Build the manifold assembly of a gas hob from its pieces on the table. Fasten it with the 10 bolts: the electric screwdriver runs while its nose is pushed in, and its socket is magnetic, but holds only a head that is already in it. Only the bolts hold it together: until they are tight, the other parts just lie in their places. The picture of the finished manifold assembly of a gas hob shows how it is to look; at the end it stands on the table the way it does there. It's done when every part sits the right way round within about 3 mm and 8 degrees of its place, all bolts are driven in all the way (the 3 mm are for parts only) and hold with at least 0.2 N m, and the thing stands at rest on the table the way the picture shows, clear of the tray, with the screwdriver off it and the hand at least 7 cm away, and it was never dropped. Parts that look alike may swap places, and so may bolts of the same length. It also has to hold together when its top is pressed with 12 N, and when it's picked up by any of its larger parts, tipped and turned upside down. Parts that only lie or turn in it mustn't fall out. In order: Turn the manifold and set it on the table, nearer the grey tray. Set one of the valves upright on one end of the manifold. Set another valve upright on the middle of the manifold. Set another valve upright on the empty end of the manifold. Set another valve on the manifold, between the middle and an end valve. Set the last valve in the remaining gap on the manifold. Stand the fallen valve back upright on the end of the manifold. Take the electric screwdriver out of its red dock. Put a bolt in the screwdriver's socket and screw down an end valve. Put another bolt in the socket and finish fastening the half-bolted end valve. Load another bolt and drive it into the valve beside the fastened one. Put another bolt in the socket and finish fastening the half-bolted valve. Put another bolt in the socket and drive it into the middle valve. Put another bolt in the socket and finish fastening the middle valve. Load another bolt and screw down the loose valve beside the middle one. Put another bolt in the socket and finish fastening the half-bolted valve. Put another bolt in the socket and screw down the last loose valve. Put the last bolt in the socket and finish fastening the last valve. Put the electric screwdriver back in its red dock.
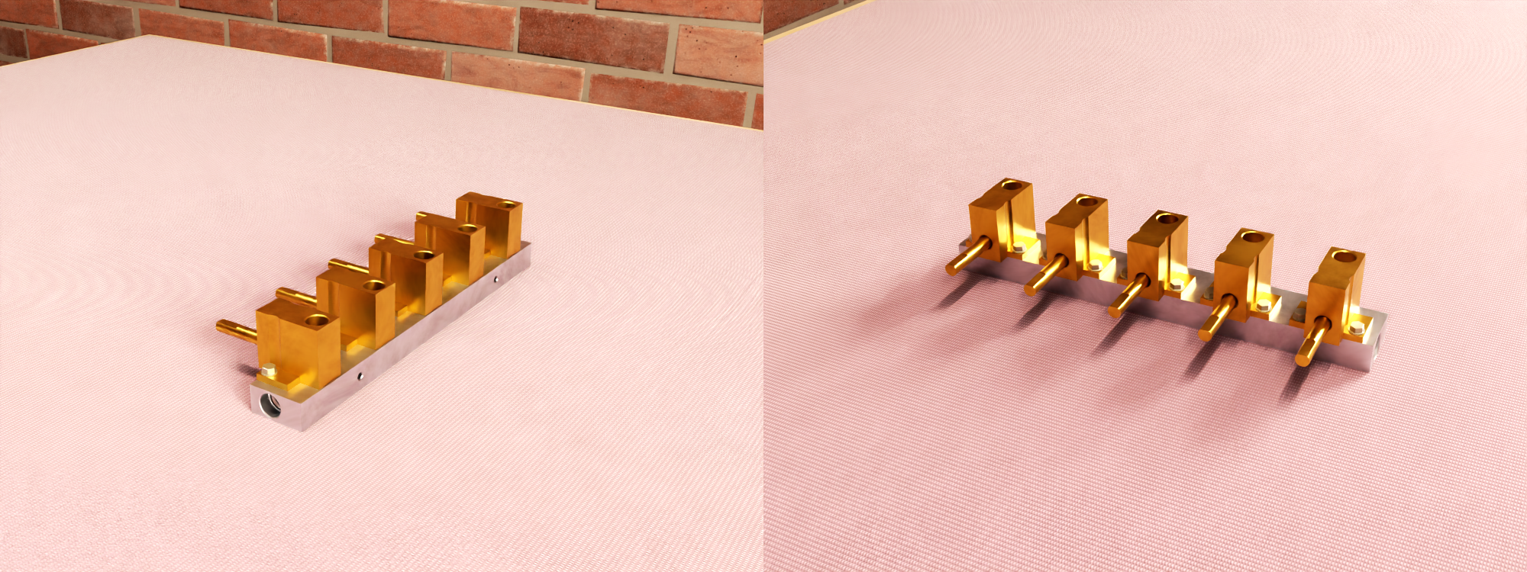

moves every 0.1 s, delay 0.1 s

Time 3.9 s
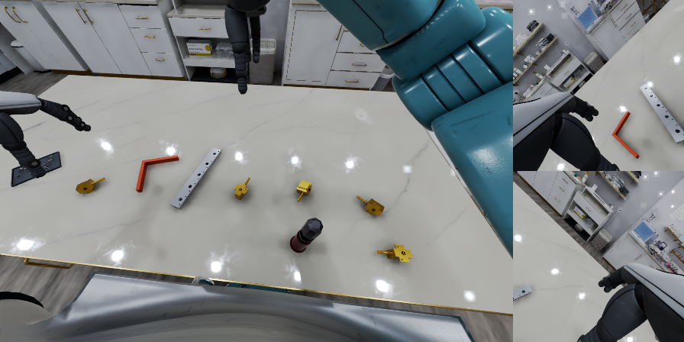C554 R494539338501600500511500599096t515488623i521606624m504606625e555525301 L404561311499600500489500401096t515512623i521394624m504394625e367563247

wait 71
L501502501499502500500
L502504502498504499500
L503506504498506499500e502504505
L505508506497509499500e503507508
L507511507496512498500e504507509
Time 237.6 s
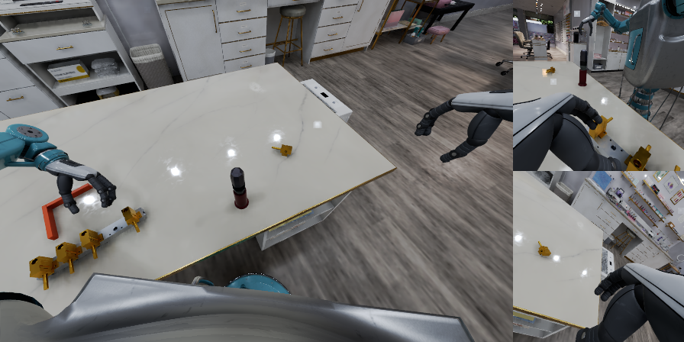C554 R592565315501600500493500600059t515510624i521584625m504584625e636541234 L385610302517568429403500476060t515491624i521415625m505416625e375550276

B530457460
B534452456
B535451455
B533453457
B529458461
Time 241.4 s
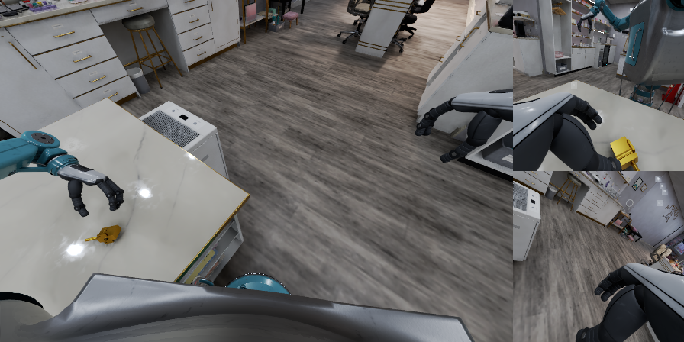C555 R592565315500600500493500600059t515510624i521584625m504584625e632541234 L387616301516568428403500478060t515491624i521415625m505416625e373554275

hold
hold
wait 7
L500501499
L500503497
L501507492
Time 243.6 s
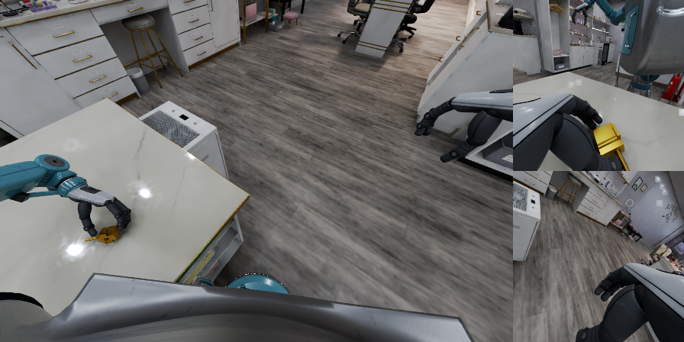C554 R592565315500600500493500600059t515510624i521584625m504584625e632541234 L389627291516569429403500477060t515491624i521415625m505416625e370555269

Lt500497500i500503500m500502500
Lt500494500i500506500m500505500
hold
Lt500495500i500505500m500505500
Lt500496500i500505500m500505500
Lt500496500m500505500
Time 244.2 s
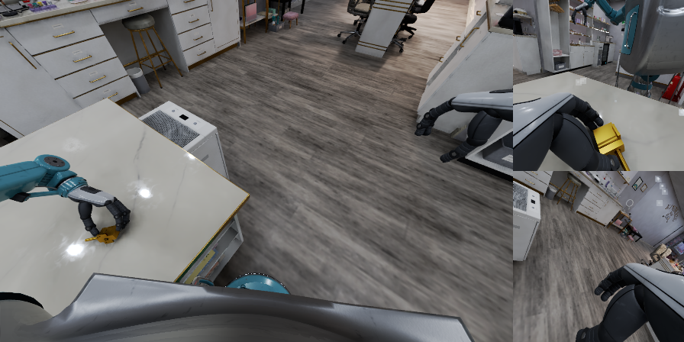C554 R592565315500600500493500600059t515510624i521584625m504584625e632541234 L389627291516569429403500477048t515485624i521423625m505422625e370555269

Lt500496500i500504500m500505500
Lt501496500i500501500m500505500
Lt501496500i500499500m499500500
Lt501496500
Lt501493499i500504500m500503499
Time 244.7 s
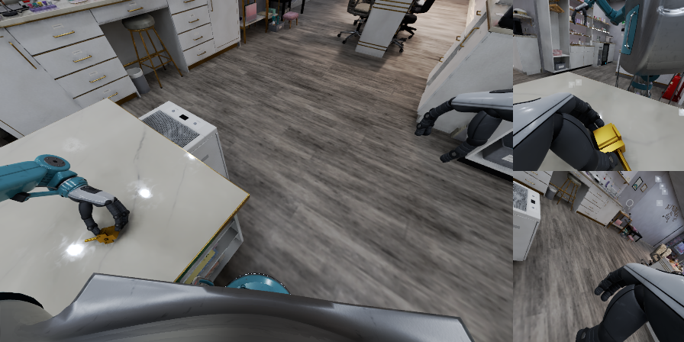C554 R592565315500600500493500600059t515510624i521584625m504584625e632541234 L389627291516569429403500477041t515481624i521424625m504425625e370555269

Lt502485497i500510498m500507498
Lt502477494i500515497m500510497
Lm500509498
Lt502477494i499514497m501509498
hold
hold
Li500514497
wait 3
L500498500
L500495500
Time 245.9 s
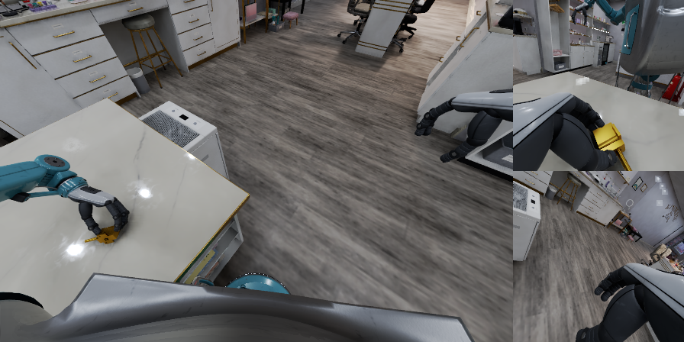C554 R592565315500600500493500600059t515510624i521584625m504584625e632541234 L389627291516569429403500477037t515479624i521427625m504427625e370555269

L500489501
L500484502501499502500
L500482506503498504500t503477494
L499482510504496507500
L499485515506494510500
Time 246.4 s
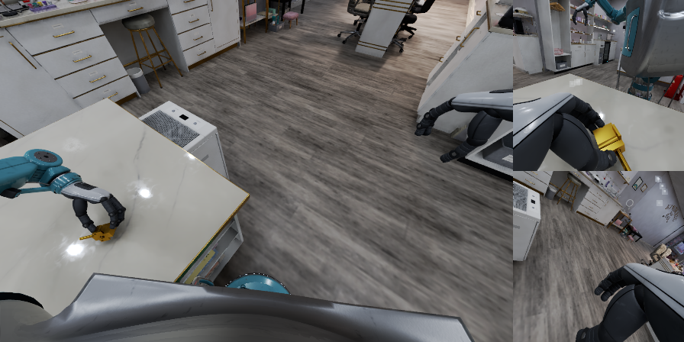C554 R592565315500600500493500600059t515510624i521584625m504584625e632541234 L389621293515571431403496476037t514479624i521427625m504427625e367549265

L499489519508492513500
L500492521509492514500
L500493521509492514500
L500493522510492514500
L499492522510492515500
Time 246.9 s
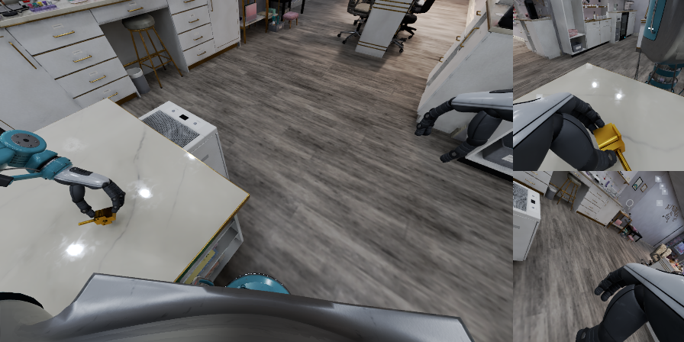C555 R592565315500600500493500600059t515510624i521584625m504584625e632541234 L388617304505583445411479461037t515479624i521427625m504427625e365542260

L499493521510491515500
L499494521509491515500
L500494520509492514500
L500493520510492514500
L500494520510492515500
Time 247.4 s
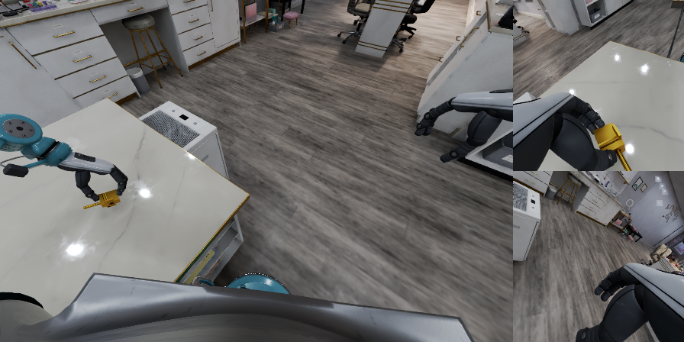C555 R592565315500600500493500600059t515510624i521584625m504584625e632541234 L387614315488591460426465443037t515479624i521427625m504427625e364539257

L500494521509492515500
L500494522509492515500
L501494522510492515500
L502495523510492515500
L502494524510492514500
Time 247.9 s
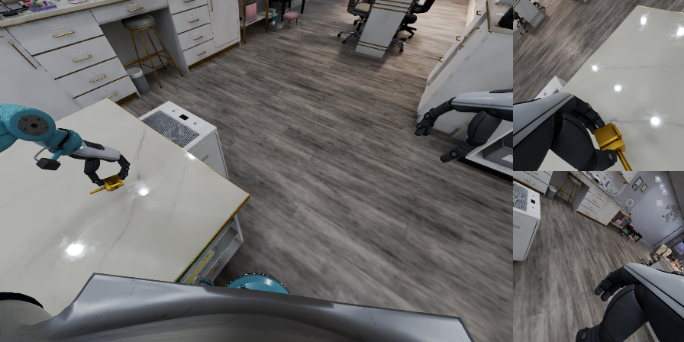C555 R592565315500600500493500600059t515510624i521584625m504584625e632541234 L387611327468591473446459426037t515479624i521427625m505427625e365540259

L501494523509492514500
L500494522509492515500m500510497
L500495522509492515500e507505518
L501495522510492515500
L501495522510492515500
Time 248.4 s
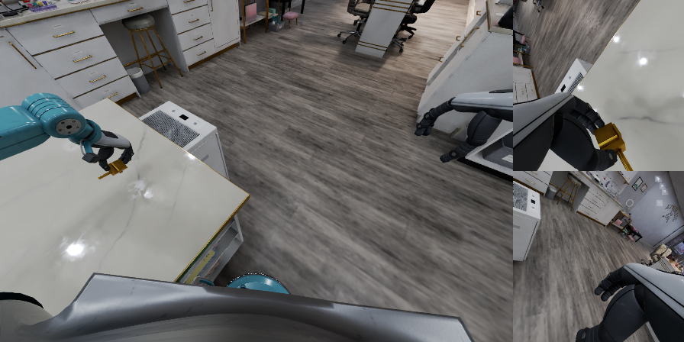C555 R592566316500600500493500600059t515510624i521584625m504584625e632541234 L386609340449584481469462413037t516479624i521427625m504427625e368544268

L502496522509492516500
L501496522509492516500
L501496522510492515500
L499497521510492515500e515509525
L499497522509492515500
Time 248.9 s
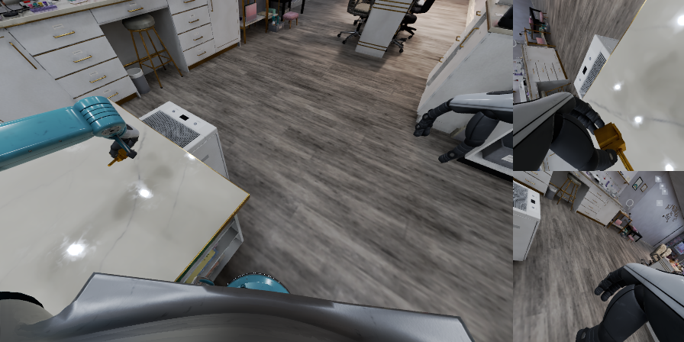C554 R592566316500600500493500600059t515510624i521584625m504584625e632542235 L386607352430570486492473404037t516479624i521427625m504427625e375550281

L499496523509492515500
L499496522509492515500
L499497519508493514500
L500498517507493513500
L501498513506495510500t500478494
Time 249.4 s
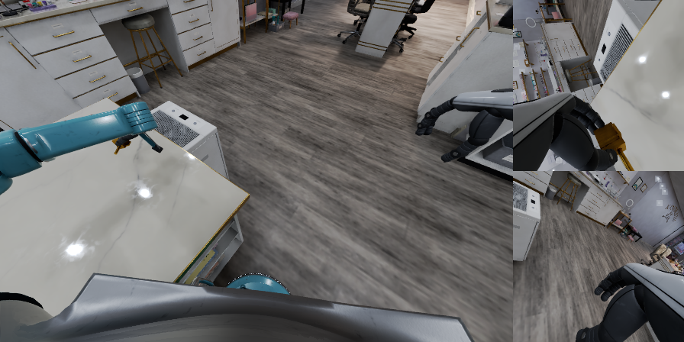C555 R592565315500600500493500600059t515510624i521584625m504584625e632541234 L385603363416552485512489401037t516479624i521427625m504427625e386554292

L501498509504497506500
L500498504502499503500
hold
L500500500
L500500500
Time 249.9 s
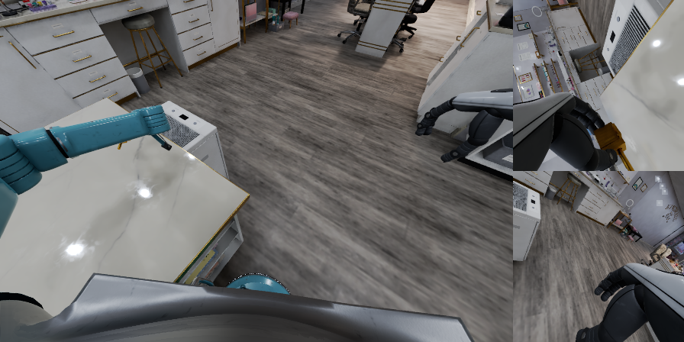C555 R592565315500600500493500600059t515510624i521584625m504584625e632541234 L385602366413546484516496401037t516479624i521427625m504427625e389556294

L500500500500500501500
hold
hold
L500499500t499478495
hold
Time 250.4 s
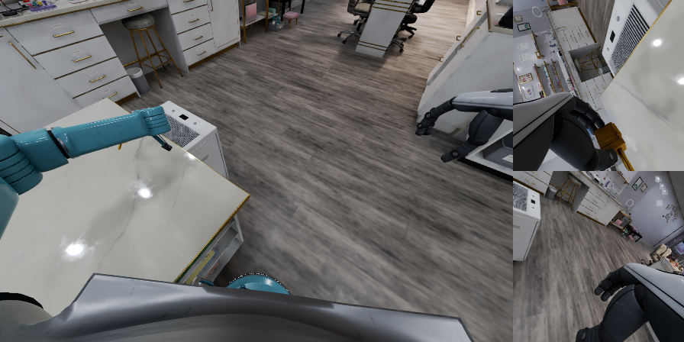C555 R592565315500600500493500600059t515510624i521584625m504584625e632541234 L385603366413546484516496401037t516479624i521427625m504427625e389556294

B499500504
B496500515
Lt500477494 B491501530
B487501544
B484501555
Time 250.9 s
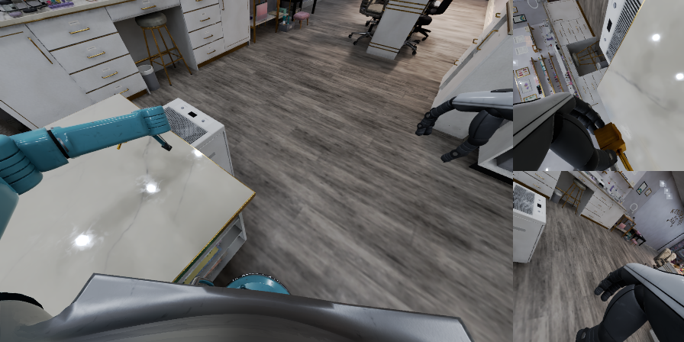C555 R592565315500600499493501600059t515510624i521584625m504584625e632541234 L385603366413546484516496401037t515479624i521427625m504427625e389556294

B481500564
B479500570
B479500572
B480500571
B481500566
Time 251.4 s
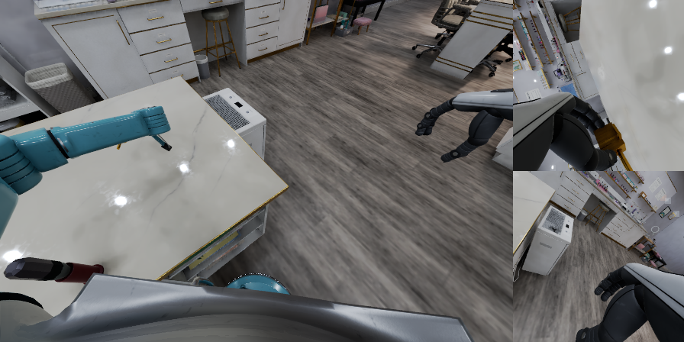C554 R592565315500600499493501600059t515510624i521584625m504584625e633541235 L385603366413546484516496401037t515479624i521427625m504427625e389556294

B483501559
B486501549
B490500536
B494500521
B498500509
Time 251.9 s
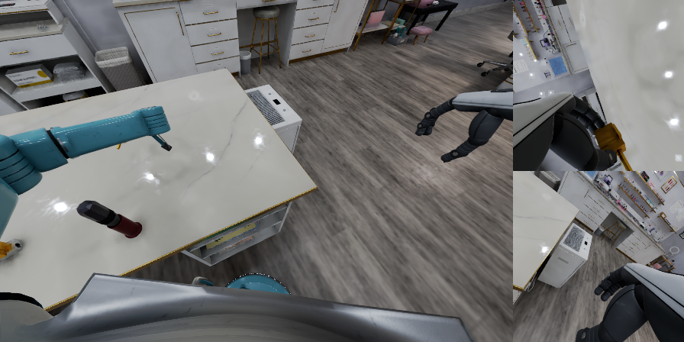C554 R592565315500600499493501600059t515510624i521584625m504584625e632541235 L385603366413546484516496401037t515479624i521427625m504427625e389556295

B498502510
B495504522
B491506538
B487508551
B484509561
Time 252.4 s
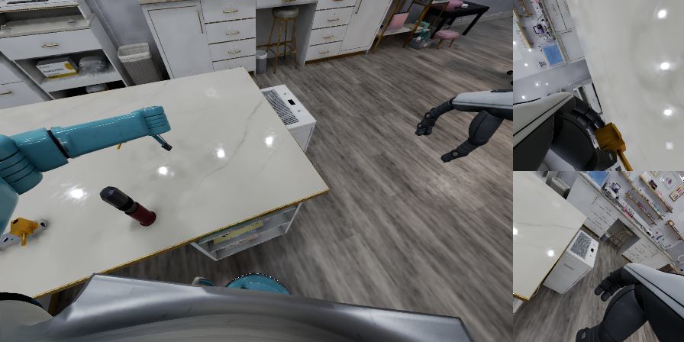C555 R592565315500600499493501600059t515510624i521584625m504584625e632541234 L385602366413546484516496401037t515479624i521427625m504427625e389556294

B483510568
B482511572
B482511572
B483510569
B485509563
